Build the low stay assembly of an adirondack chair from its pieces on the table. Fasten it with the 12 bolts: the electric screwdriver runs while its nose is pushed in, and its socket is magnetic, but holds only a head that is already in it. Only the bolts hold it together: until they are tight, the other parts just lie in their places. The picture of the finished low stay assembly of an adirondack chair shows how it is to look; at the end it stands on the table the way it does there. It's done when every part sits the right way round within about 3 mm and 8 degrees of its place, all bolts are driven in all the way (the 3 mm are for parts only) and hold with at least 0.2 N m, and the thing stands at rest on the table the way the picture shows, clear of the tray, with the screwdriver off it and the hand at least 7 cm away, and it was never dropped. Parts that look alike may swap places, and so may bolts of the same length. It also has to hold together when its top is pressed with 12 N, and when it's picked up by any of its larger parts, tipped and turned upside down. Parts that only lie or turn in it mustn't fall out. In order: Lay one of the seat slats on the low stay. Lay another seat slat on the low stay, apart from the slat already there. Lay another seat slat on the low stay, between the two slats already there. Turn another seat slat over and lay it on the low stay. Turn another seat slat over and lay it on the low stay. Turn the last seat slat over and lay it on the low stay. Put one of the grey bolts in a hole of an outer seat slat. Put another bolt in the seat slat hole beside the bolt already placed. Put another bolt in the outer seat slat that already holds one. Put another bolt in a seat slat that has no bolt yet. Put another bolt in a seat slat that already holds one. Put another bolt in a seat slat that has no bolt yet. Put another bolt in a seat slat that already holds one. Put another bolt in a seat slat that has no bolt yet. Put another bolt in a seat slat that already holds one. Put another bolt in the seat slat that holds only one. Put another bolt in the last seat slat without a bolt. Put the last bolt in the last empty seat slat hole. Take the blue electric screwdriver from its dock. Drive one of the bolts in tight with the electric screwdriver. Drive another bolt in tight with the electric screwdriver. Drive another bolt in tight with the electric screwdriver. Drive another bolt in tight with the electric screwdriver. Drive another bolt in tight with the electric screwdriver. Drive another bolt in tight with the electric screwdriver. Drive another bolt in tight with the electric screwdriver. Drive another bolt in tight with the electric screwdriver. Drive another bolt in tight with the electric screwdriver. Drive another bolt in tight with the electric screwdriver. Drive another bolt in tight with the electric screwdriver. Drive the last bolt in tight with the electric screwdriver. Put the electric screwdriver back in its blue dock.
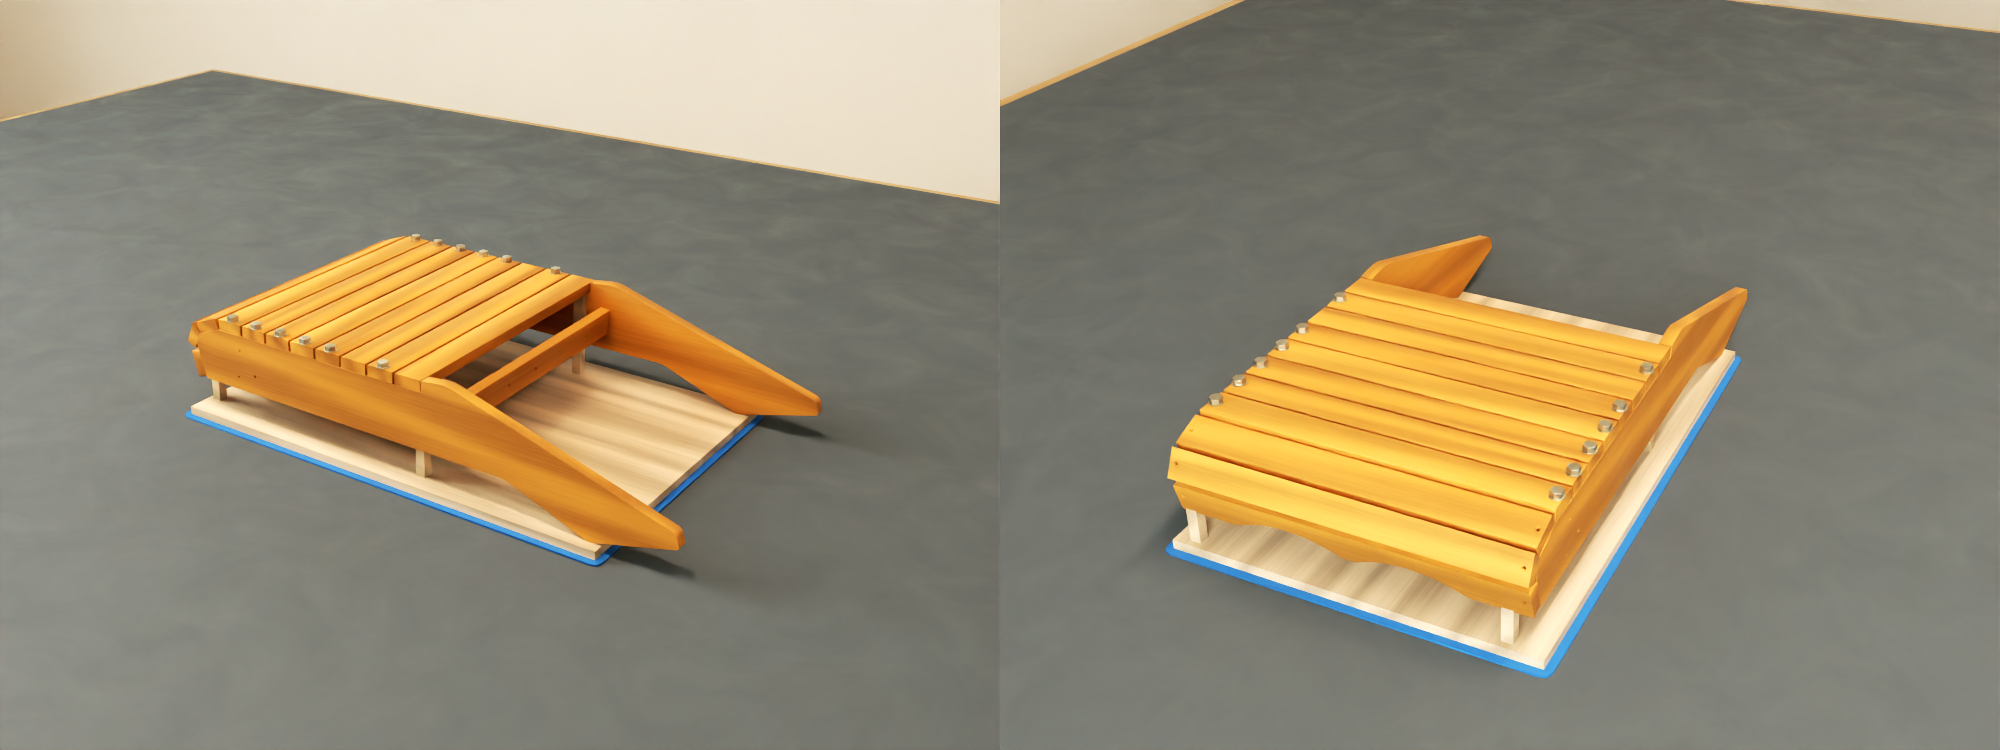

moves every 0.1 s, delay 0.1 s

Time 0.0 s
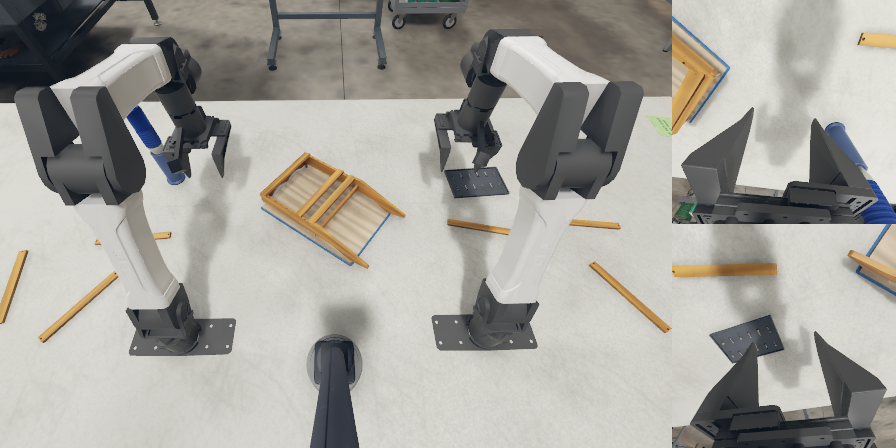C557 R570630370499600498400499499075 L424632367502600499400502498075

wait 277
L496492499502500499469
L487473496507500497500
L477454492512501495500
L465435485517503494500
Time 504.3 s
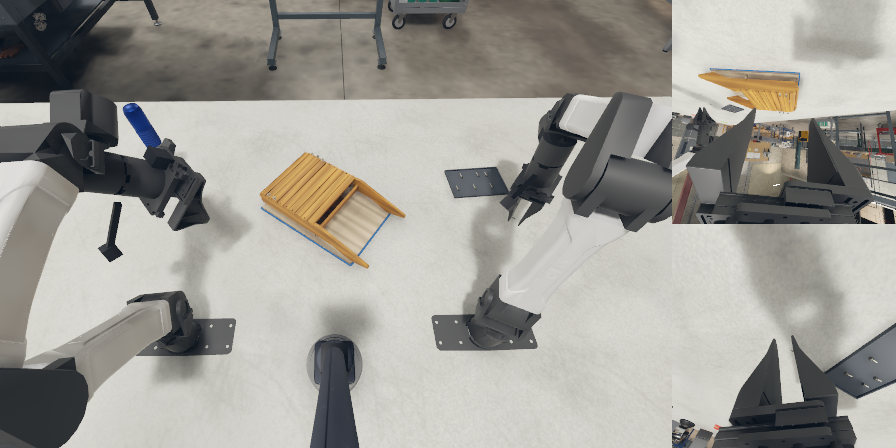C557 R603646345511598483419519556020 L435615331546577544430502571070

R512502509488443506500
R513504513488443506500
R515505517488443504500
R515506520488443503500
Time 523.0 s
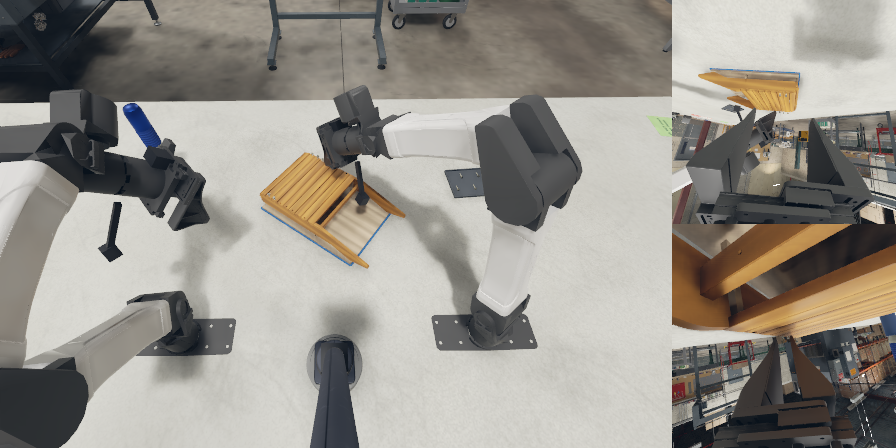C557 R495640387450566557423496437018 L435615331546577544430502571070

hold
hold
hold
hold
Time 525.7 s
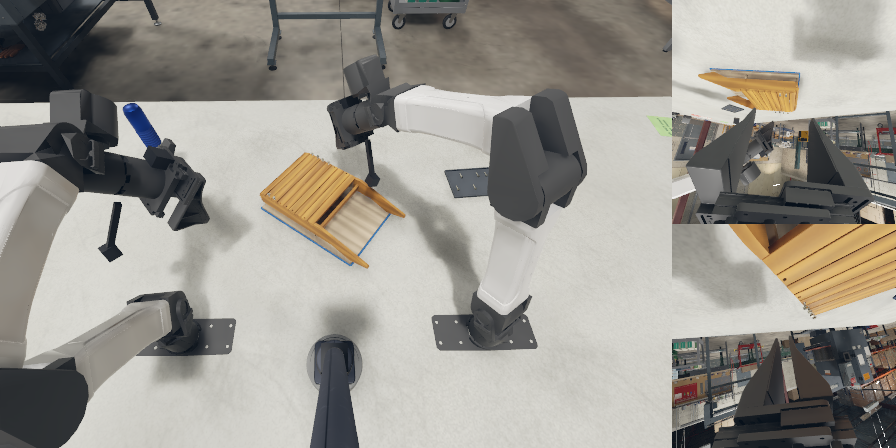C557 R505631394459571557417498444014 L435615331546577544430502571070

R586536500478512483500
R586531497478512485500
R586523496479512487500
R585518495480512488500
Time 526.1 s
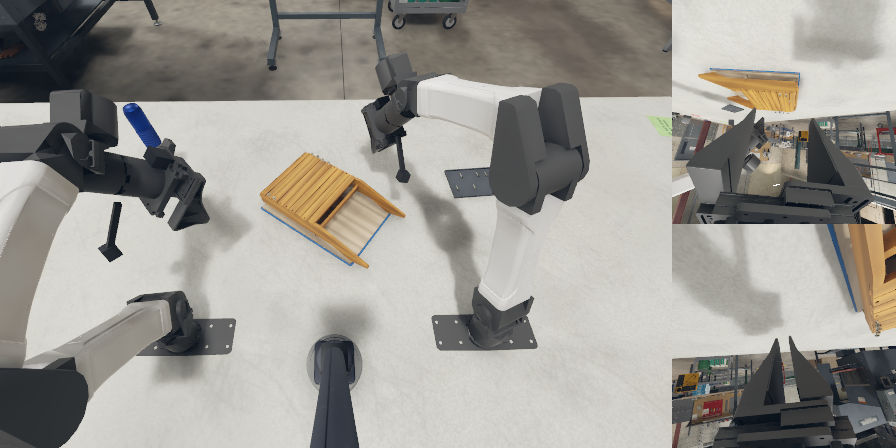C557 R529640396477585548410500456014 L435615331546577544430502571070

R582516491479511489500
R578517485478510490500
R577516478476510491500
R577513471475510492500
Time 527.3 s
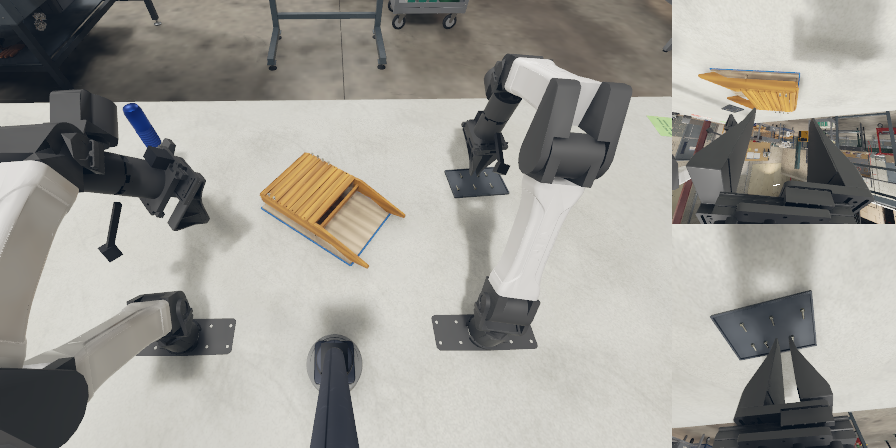C557 R589646381499600501400499492014 L435615331546577544430502571070

R505528498501501500500
R500521504
R500514506
R500506505
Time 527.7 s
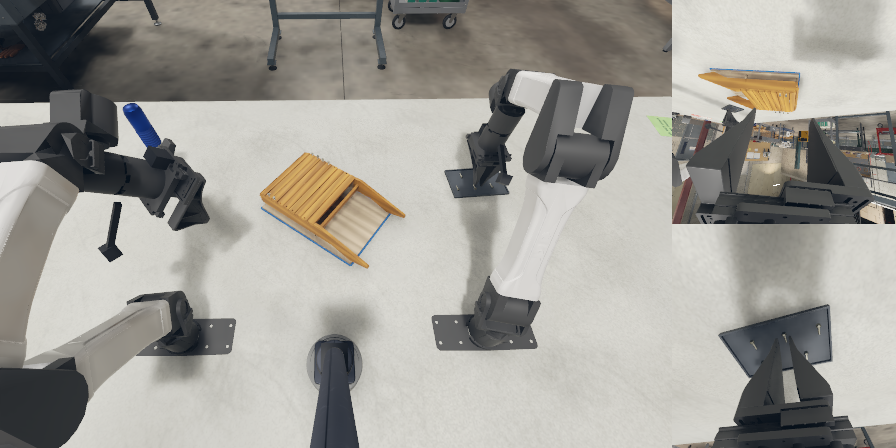C557 R592653378499600500400499494014 L435615331546577544430502571070

R500501504
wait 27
R499501501
R499509499498500500500
R499516496495500501500
R499519495
R499520495494500501500
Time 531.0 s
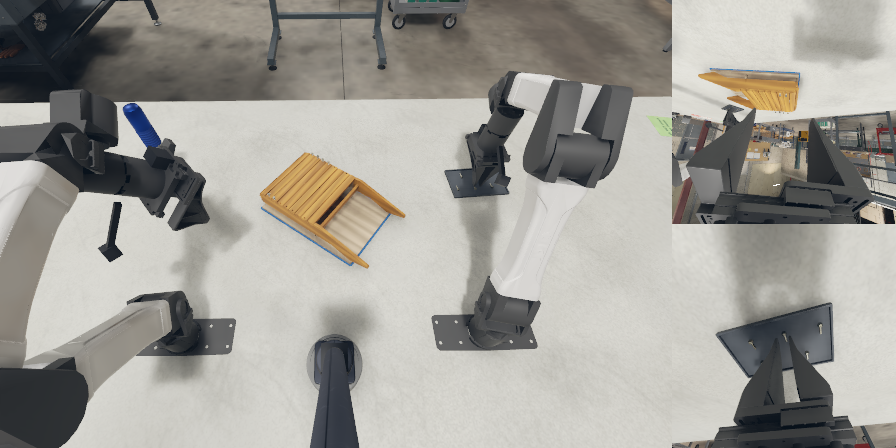C557 R592654379499600500400499494014 L435615331546577544430502571070

R499518496
hold
R500506499498500500500
R500502500500500500500
R500501501
hold
hold
hold
hold
R499503500
R499508499498500500500
R499512497496500501500
R500507499498500500500
R500502500499500500500
R500501500500500500500
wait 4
R500501500500500500486
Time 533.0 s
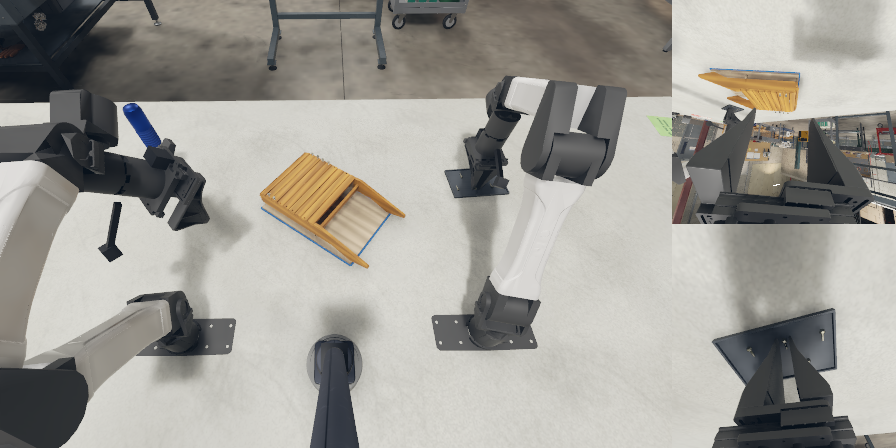C557 R592656378498600497400498494014 L435615331546577544430502571070

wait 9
R499499500
R500480498501504500500
R501459495501509500500
R502459490501523499500
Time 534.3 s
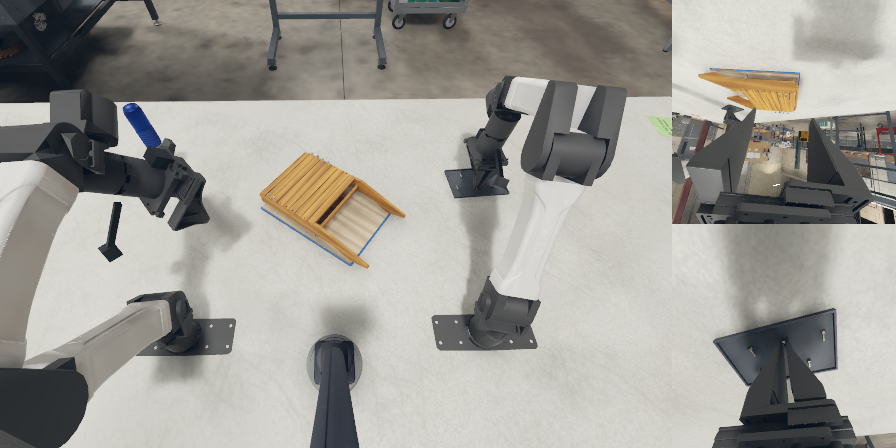C557 R592656378499600497400499494006 L435615331546577544430502571070

R504467487503539499500
R506477484503551498500
R508488481502559499500
R507496479500561499500
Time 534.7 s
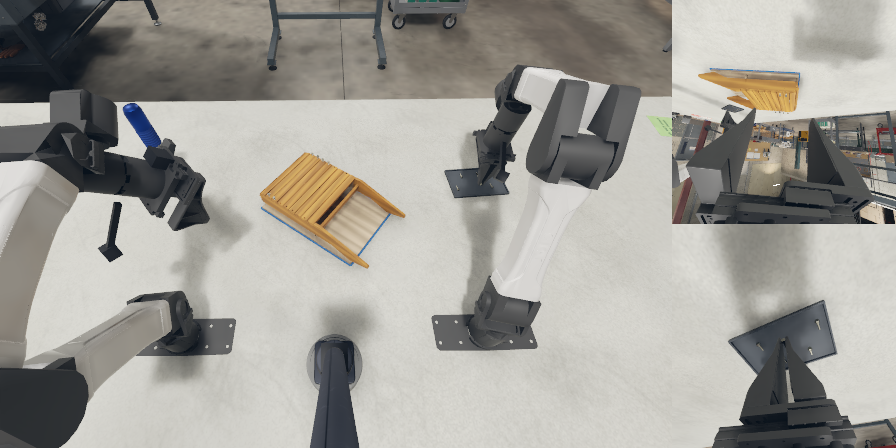C557 R593648375499600498402499521006 L435615331546577544430502571070

R506499483500560499500
R506496488502559498500
R508493492503558498500
R510492493503558497500
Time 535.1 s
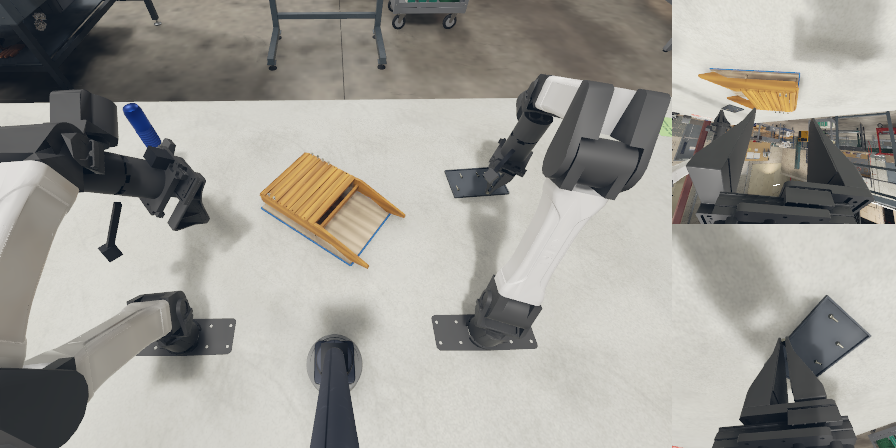C557 R595649368498600495425502566006 L435615331546577544430502571070

R511493493503558498500
R512495492502558498500
R512496492502558498500
R513497493502558498500
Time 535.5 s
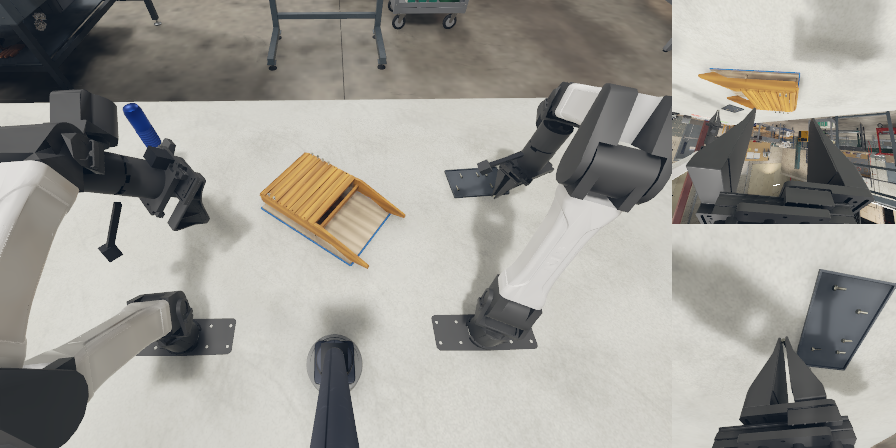C557 R598649364498600496465503594006 L435615331546577544430502571070

R515498494502558498500
R517499493502558497500
R519500491502557496500
R518501490501556497500
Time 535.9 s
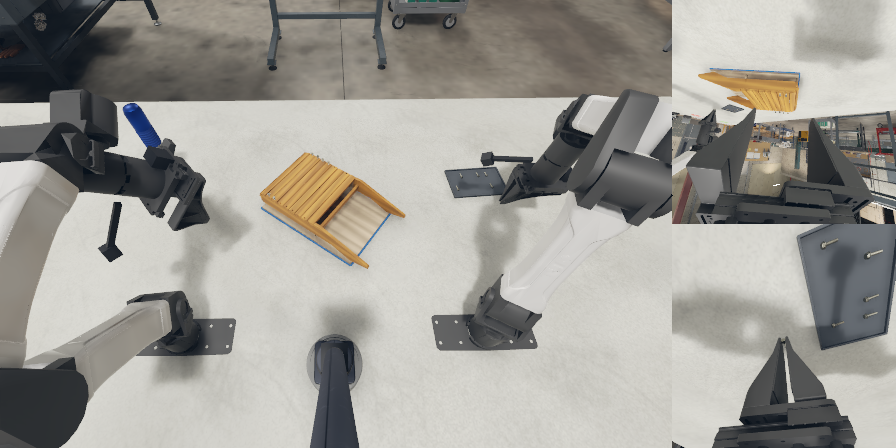C557 R602649360497600496513505599006 L435615331546577544430502571070

R518500490502554497500
R517503493503547497500
R515508496504538497500
R511516499504524498500
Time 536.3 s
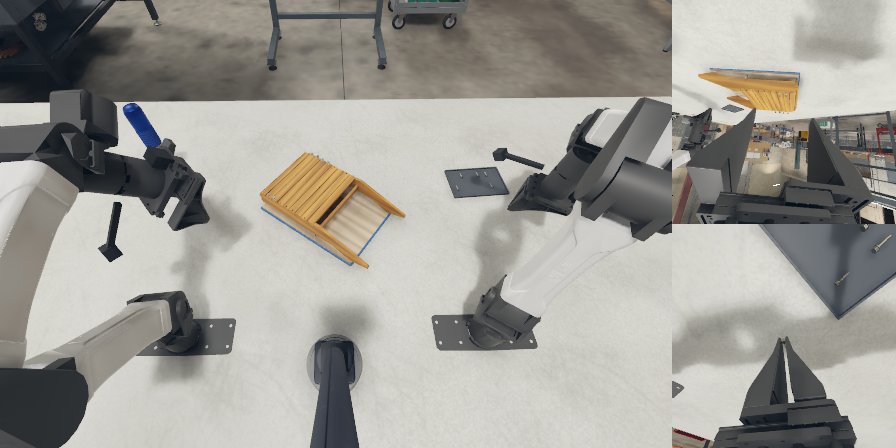C557 R606651356497600496554505584006 L435615331546577544430502571070

R507523502503512498500
R505521503503504499500
hold
R504508504502500499500
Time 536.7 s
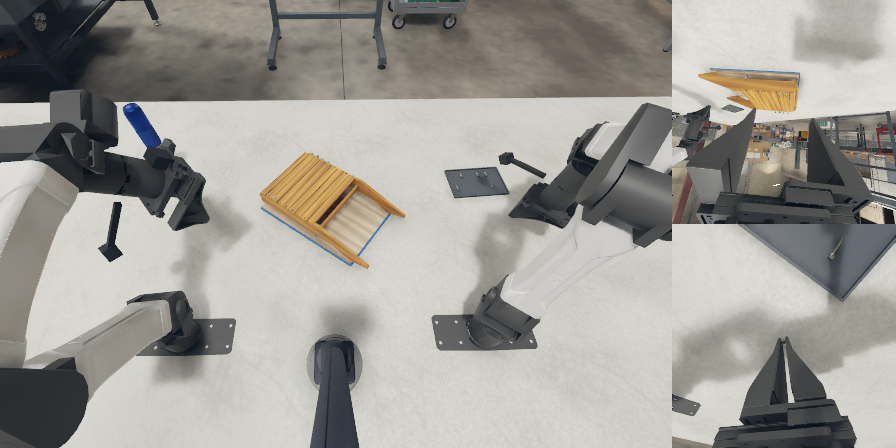C557 R607655355498600498564503577006 L435615331546577544430502571070

R503501503502500500500
R502499501
hold
hold
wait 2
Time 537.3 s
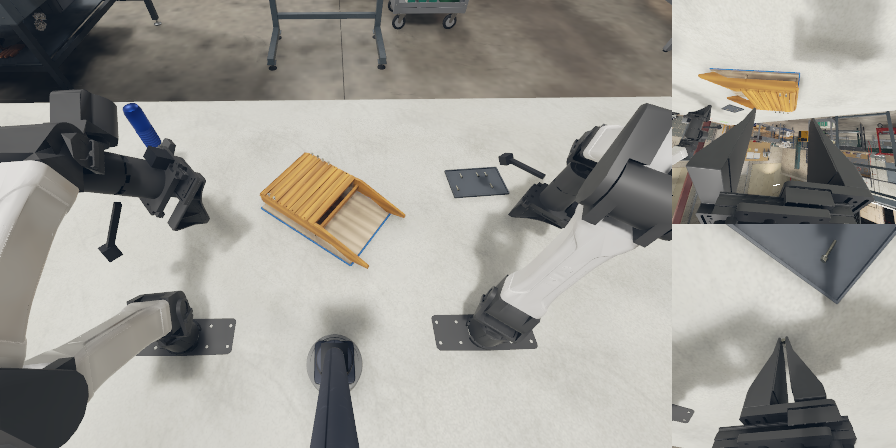C557 R608655356499600499564501577006 L435615331546577544430502571070

hold
R501504499499500501500
R500508498498500502500
R500511498497500502500
R499511498
R499508499
R500502500500500500500
R501501501
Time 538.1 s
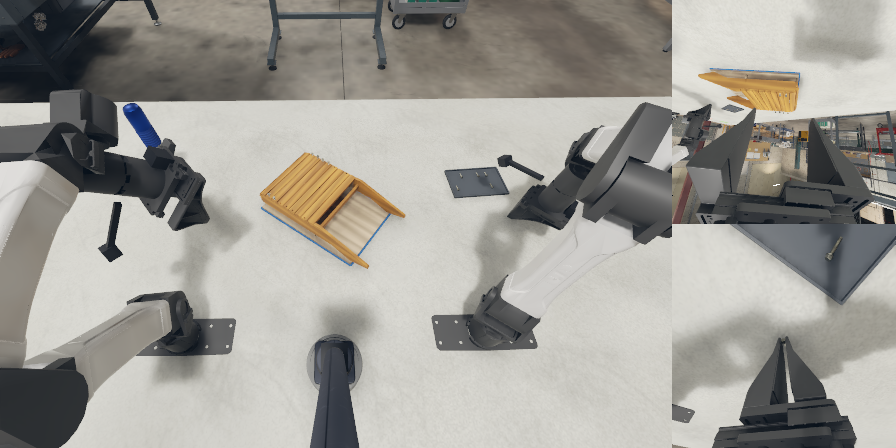C557 R608657356498600498564503577006 L435615331546577544430502571070

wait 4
R501501501500500500514
R501501501500500500506
hold
hold
hold
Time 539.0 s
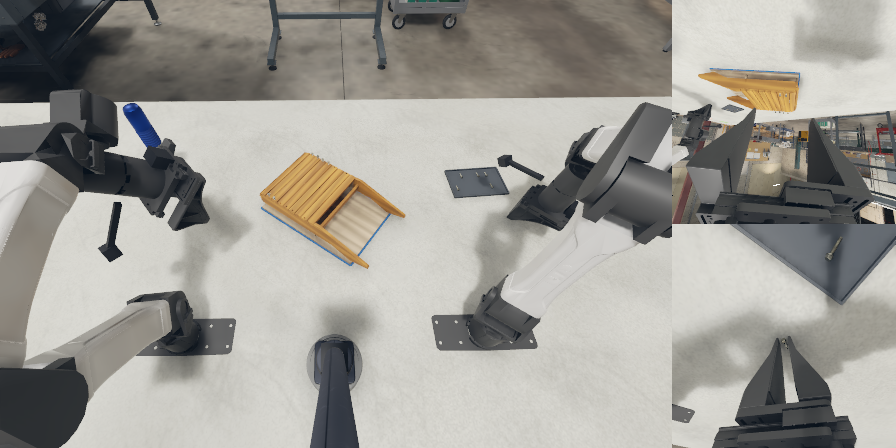C557 R607657356498600498564503577012 L435615331546577544430502571070

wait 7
R501499500500499500508
R500487500499495499500
R499473498498488497500
R496474494496474497500
R494481489494460497500
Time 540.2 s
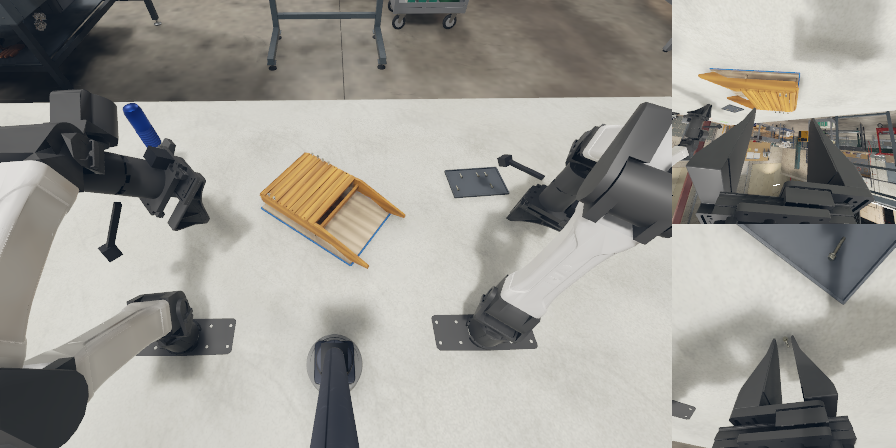C557 R607655356498600496562504578020 L435615331546577544430502571070

R490487484492448498500
R488490478490441499500
R491490478490439500500
R495489480490440500500
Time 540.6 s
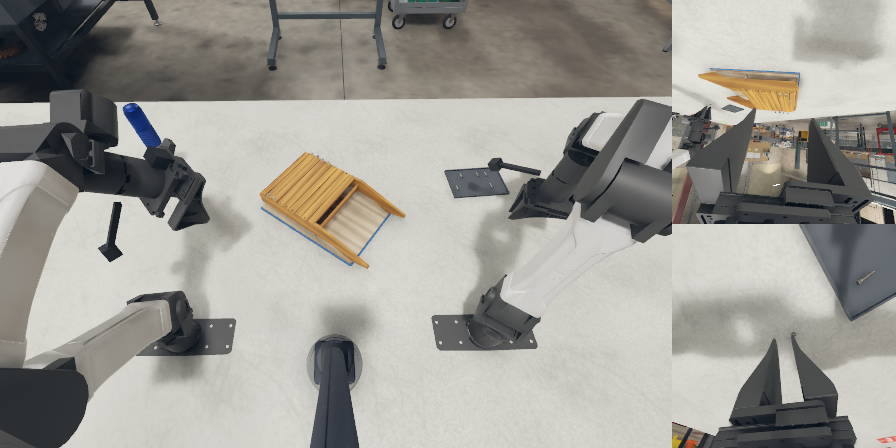C557 R604652353502600491528508596020 L435615331546577544430502571070

R498489482490441502500
R499490483490441503500
R500491484489442504500
R501493486489442505500
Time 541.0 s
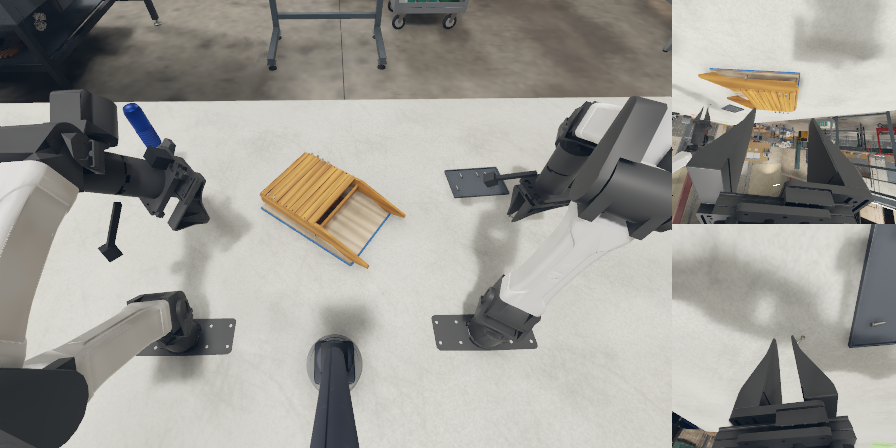C557 R603648349508599487473515595020 L435615331546577544430502571070

R503494488489442505500
R504495490490442506500
R506496493490442506500
R508497496489442507500
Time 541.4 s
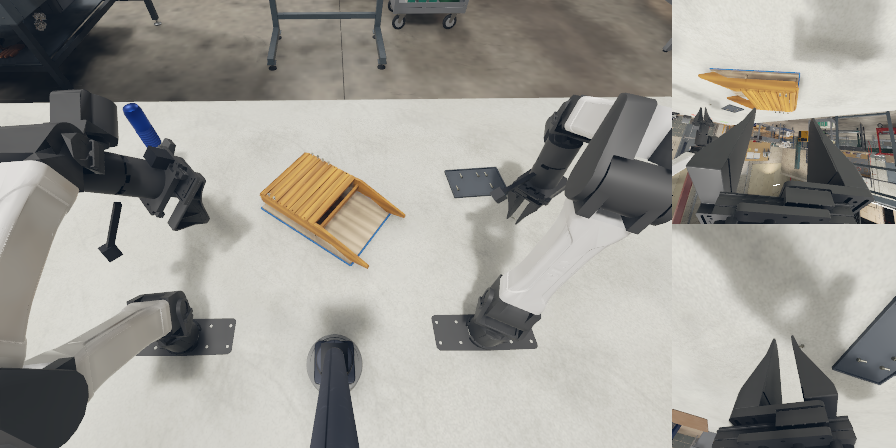C557 R602647346510598484432519571020 L435615331546577544430502571070

R509499500489442507500
R510501503488443507500
R511502505488443507500
R512503507488443506500
